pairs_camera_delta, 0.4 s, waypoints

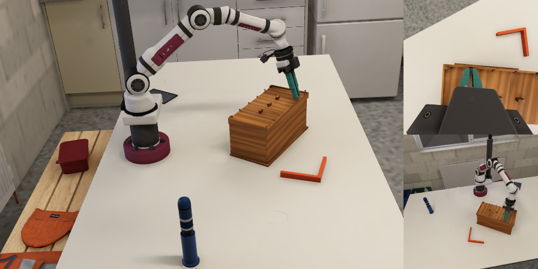R 340 -145 1838, 33 90 29, -58 44 -68, 6. Camera 975, -8 -87 -49

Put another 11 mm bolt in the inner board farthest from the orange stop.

position x=+2 y=+4 z=+3 rotation rx=-1.9 ry=-0.2 rz=+0.6 grip=-6
